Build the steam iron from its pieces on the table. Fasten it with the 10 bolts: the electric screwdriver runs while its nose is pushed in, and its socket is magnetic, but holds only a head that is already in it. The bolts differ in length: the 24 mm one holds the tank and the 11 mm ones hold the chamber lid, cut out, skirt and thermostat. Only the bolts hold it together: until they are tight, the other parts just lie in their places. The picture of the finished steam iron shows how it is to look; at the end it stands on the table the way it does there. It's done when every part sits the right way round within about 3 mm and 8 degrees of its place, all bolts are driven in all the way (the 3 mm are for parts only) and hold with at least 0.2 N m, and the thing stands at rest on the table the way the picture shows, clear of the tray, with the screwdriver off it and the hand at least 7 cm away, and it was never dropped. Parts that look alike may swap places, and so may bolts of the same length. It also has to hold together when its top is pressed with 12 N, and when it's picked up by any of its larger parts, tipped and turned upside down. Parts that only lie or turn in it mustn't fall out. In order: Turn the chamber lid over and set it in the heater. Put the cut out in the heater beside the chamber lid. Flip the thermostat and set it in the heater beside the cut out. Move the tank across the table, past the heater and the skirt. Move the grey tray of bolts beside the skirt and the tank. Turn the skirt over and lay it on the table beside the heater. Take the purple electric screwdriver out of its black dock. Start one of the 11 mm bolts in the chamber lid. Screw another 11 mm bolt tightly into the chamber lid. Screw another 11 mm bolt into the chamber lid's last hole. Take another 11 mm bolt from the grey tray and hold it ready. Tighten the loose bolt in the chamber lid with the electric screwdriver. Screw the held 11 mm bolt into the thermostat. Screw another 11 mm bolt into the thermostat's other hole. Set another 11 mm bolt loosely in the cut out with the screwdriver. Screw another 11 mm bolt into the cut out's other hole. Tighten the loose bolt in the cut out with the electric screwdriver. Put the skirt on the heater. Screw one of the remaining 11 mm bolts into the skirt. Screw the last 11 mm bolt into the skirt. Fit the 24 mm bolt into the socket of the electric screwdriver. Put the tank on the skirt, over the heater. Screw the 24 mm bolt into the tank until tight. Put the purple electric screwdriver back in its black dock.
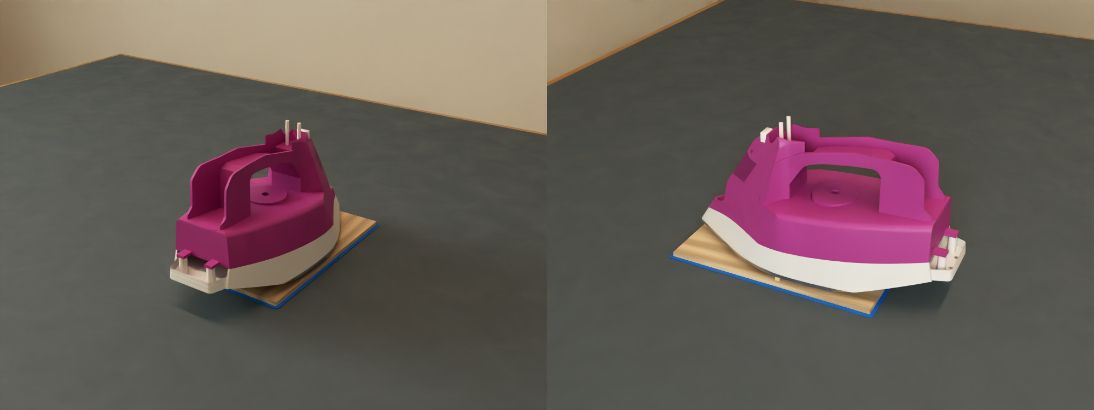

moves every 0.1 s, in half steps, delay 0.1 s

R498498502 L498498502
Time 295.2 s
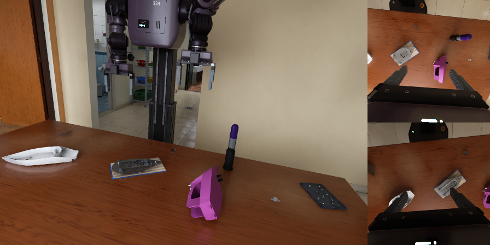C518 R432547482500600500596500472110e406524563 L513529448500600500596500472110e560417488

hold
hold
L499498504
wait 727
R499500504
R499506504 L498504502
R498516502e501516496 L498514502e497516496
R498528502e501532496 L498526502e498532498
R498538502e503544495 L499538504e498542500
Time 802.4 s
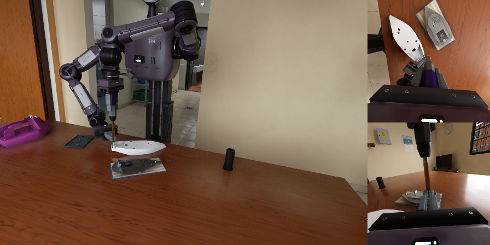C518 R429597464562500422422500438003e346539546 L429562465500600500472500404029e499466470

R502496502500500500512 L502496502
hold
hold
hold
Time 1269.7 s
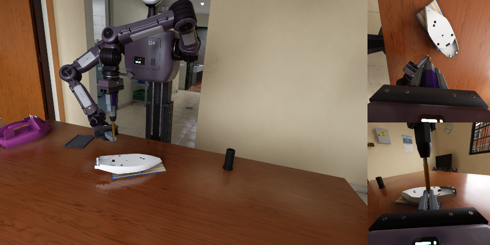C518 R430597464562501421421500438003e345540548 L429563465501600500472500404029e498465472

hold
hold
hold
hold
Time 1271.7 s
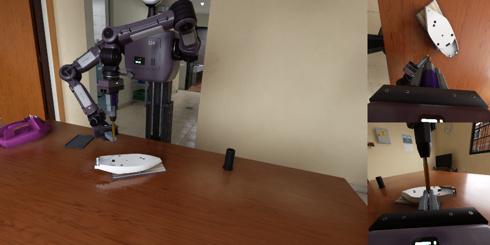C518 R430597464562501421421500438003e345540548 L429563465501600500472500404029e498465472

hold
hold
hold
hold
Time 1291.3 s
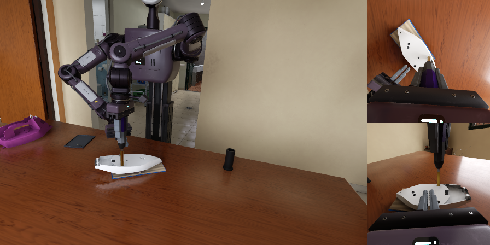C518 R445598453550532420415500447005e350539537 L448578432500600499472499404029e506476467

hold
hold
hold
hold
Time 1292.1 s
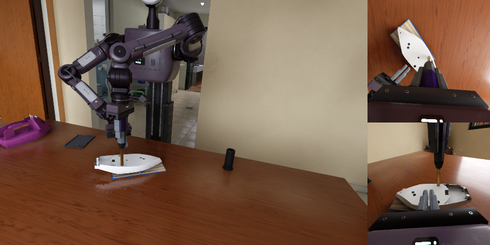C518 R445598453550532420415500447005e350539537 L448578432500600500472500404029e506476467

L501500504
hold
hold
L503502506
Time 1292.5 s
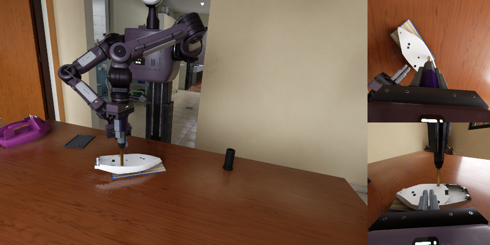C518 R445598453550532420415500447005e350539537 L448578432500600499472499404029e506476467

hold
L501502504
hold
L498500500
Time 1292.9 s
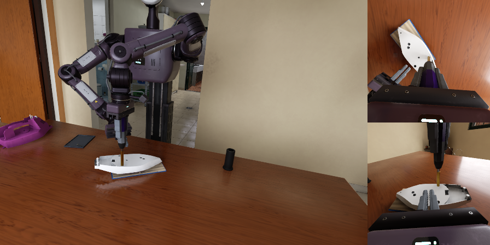C518 R445598453550532420415500447005e350539537 L448578432500600499472500404029e507476467

hold
L500502500
hold
L502498502
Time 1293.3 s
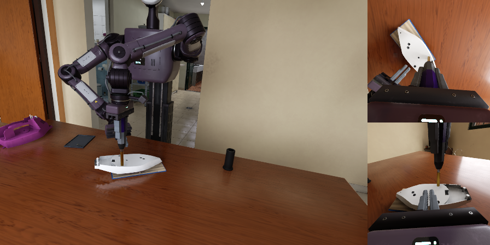C518 R445598453550532420415500447005e350539537 L448578432501600500472500404029e506476467

hold
hold
hold
hold
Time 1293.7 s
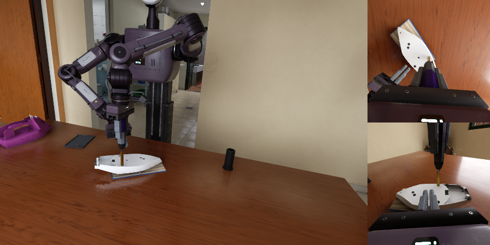C518 R445598453550532420415500447005e350539537 L448578432500600500472500404029e506476467

hold
hold
hold
hold
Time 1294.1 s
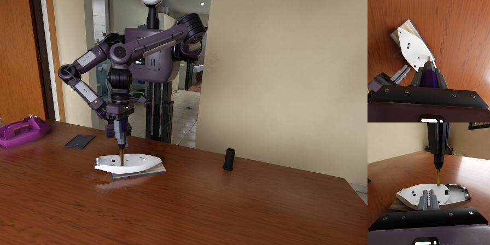C518 R445598453550532420415500447005e350539537 L448578432500600500472500404029e506476467

L504500501499500504500
L512502502500500512500
L516502502500500516500
L516504502500500518500
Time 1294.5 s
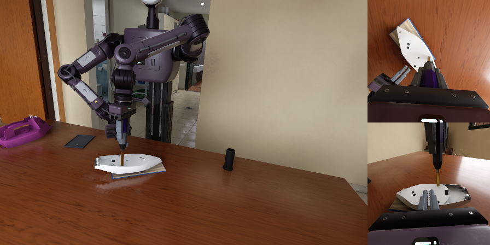C518 R445598454550532420415500447005e350539537 L450578432495600500472498404029e510476467

L510506501502500514500
L504506501
L498508502
L499510504
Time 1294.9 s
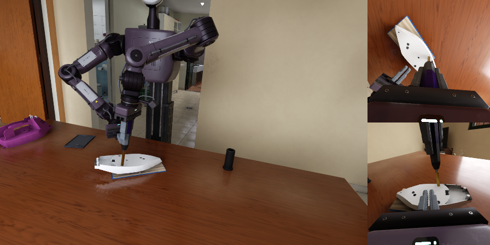C518 R446598453550532420415500447005e350539537 L452579432488599501472497404029e518478467

L499510504
L499510504
L496510503500502498500
L490508503499502492500
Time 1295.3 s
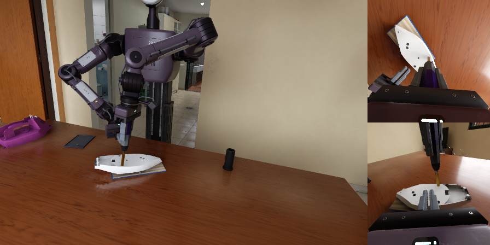C518 R445598453550532420415500447005e350539537 L451580432488599501473497404029e518478467

L484506504498502484500
L482508504498502482500
L486506504498500488500
hold
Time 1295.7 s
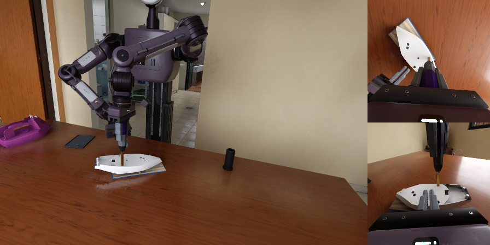C518 R445598453550532420415500447005e350539537 L448581432499600500472500404029e508478466

L501504504
hold
hold
hold
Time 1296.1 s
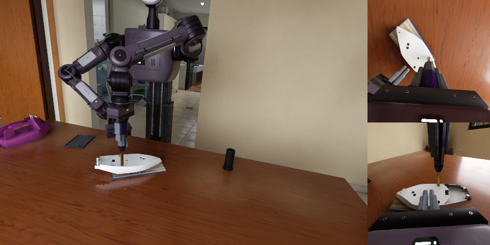C518 R445598454550532420415500447005e350539537 L448581432500600500472500404029e506478467

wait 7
L501506504
L501508504
L501510504
L500510502500502500500
L500510502
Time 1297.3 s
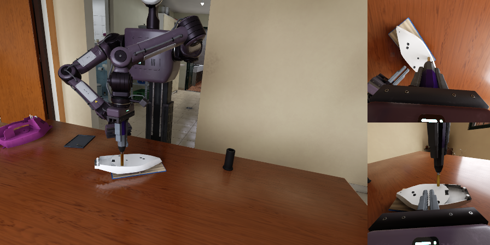C518 R445598454550532420415500447005e350539537 L448581432500600500473500404029e506478466

L501510504
L501508504
L501508504
hold
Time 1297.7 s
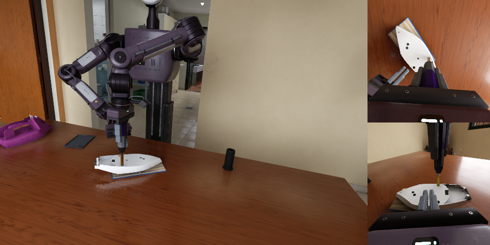C518 R445598454550532420415500447005e350539537 L448582432500600500473500404029e506479466

hold
hold
hold
L500508502
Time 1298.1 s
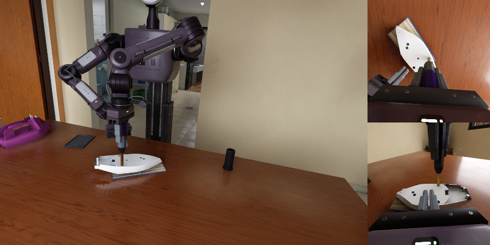C518 R445598454550532420415500447005e350539537 L448582432500600500473500404029e506479466

hold
hold
hold
hold
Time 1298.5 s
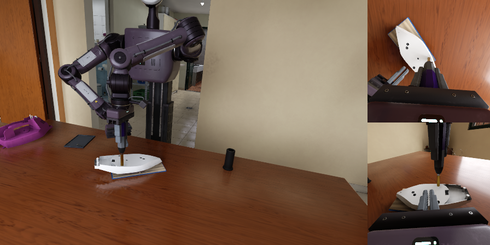C518 R445598454550532420415500447005e350539537 L448582432500600500473500404029e506479466

hold
L501508504
hold
hold
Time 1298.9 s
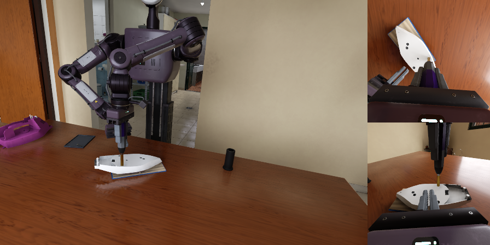C518 R445598454550532420415500447005e350539537 L448582432500600500473500404029e506479466

hold
hold
hold
hold
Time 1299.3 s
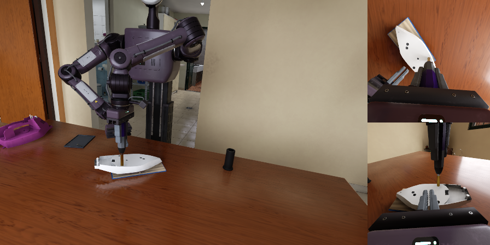C518 R445598454550532420415500447005e350539537 L448583432500600500473500404029e506479466

L503508504
hold
hold
L501508504
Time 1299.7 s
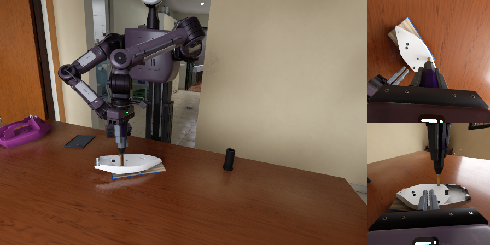C518 R445598454550532420415500447005e350539537 L448583432500600500473500404029e506479466

hold
R503502496
R510506487
R515510480
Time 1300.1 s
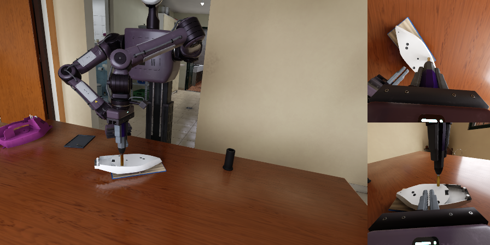C518 R445599453550532420415500447005e350540536 L448583432500600500473500404029e506479466

R515510478
R515510478
R515510478 L501508504
R515510480
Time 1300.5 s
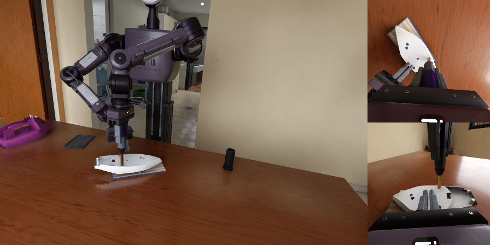C518 R449601448550532420415500447005e355542533 L448583432500600500473500404029e506479466

R515510480
R513510478
R515510478
R513510480
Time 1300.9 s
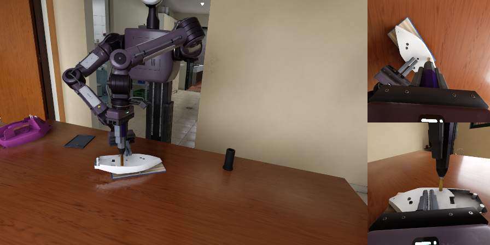C518 R452603443551532420415500447005e359544530 L448583432500600500473500404029e506479466

R512508482
R509504489
hold
hold
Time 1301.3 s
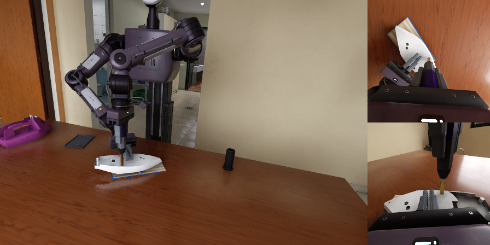C518 R454605439550532420415500447005e363545528 L448583432500600500473500404029e506479466

hold
hold
hold
hold
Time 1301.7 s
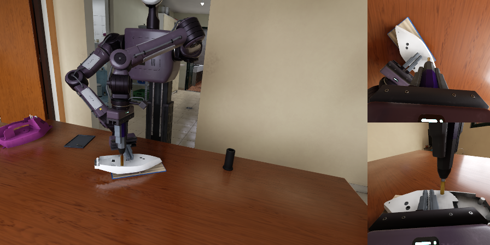C518 R454605439550532420415500447005e363545528 L448583432500600500473500404029e506479466

hold
hold
hold
hold
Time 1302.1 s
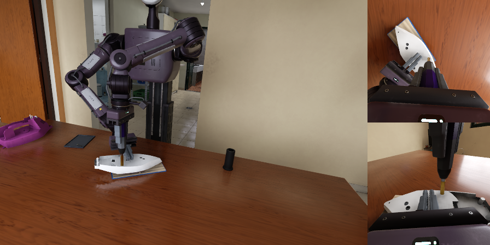C518 R454605439550532420415500447005e363545528 L448583432500600500472500404029e506479466

hold
hold
hold
hold
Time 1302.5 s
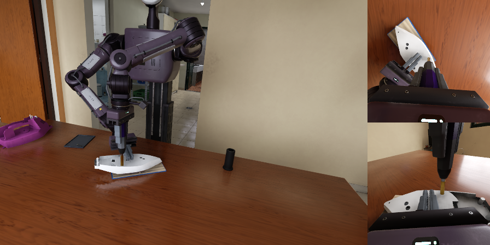C518 R454605439550532420415500447005e363545528 L448583432500600500472500404029e506479466

hold
hold
hold
hold
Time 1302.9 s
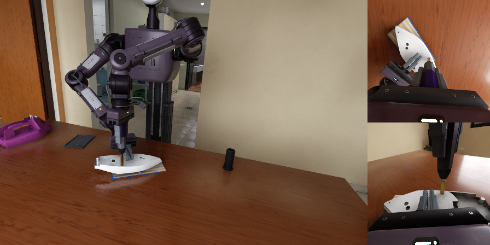C518 R454605439550532420415500447005e363545528 L448583432500600500472500404029e506479466

hold
hold
hold
hold
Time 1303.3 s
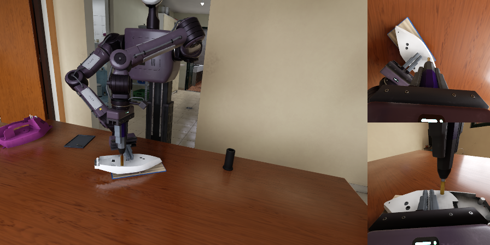C518 R454605439550532420415500447005e363545528 L448583432500600500472500404029e506479466

hold
hold
hold
hold
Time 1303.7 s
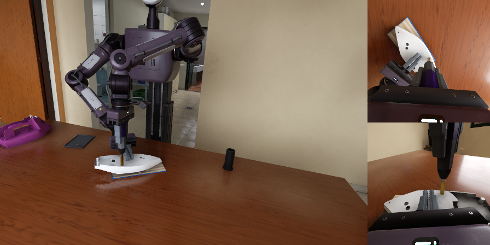C518 R454605439550532420415500447005e363545528 L448583432500600500472500404029e506479466

hold
hold
hold
hold
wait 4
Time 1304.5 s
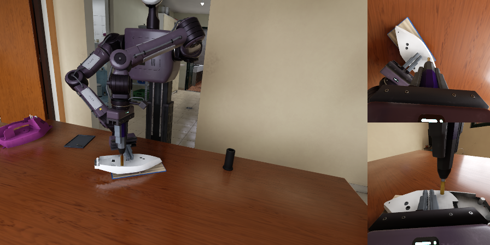C518 R454605439550532420415500447005e363545528 L448583432500600500472500404029e506479466

hold
hold
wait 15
L501502504
L501500504
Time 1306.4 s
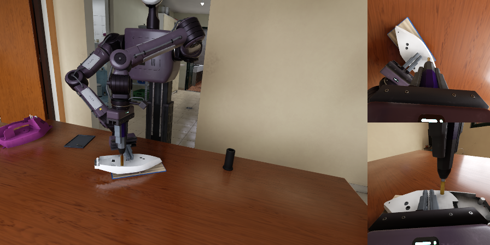C518 R454605439550532420415500447005e363545528 L448583432500600500472500404029e506479466

L501498504
L501498504
hold
hold
hold
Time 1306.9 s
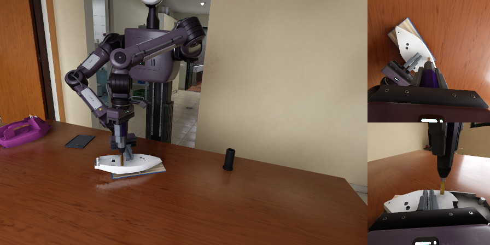C518 R454605439550532420415500447005e363545528 L448582432500600500472500404029e506479466

hold
hold
hold
hold
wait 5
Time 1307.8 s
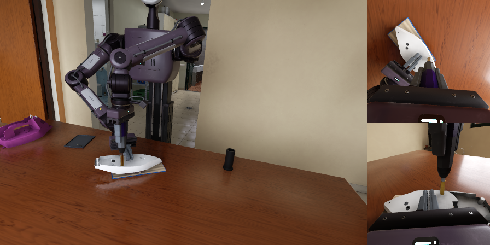C518 R454605439550532420415500447005e363545528 L448582432500600500472500404029e506479466

hold
hold
hold
hold
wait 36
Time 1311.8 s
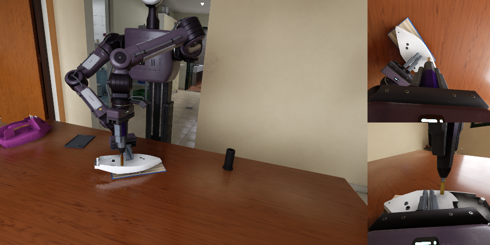C518 R454605439550532420415500447005e363545528 L448582432500600500472500404029e506479466

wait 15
L500502502
L500504502
L500506502
L500508502
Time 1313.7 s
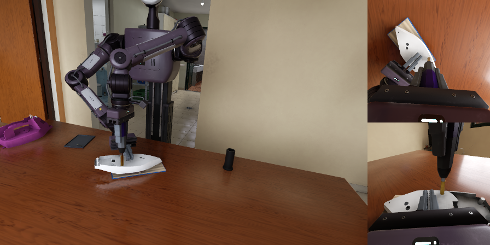C518 R454605439550532420415500447005e363545528 L448583432500600500472500404029e506479466

L500508502
L500508502
hold
hold
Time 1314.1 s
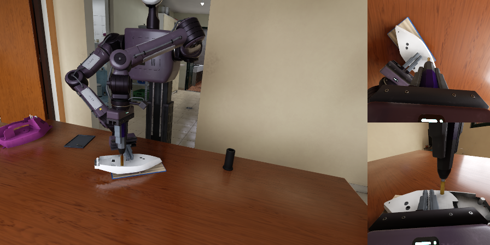C518 R454605439550532420415500447005e363545528 L448583432500600500472500404029e506480466

hold
hold
hold
hold
